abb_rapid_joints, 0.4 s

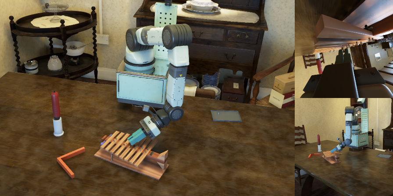R joints -39 62 -4 115 -86 56 -1, 433 40 83, 50 -70 -51, 83 55 5, 6. Camera 1684 339 1072, -84 -16 -51, -21 98 4
MoveAbsJ [-38.7,62.2,-4.0,114.8,-86.3,56.5,-0.5], vmax, fine, tool0;
g_MoveTo 6.1;

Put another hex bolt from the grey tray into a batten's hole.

MoveAbsJ [-39.3,62.8,-4.5,115.6,-88.9,55.9,1.3], vmax, fine, tool0;
g_MoveTo 0.0;
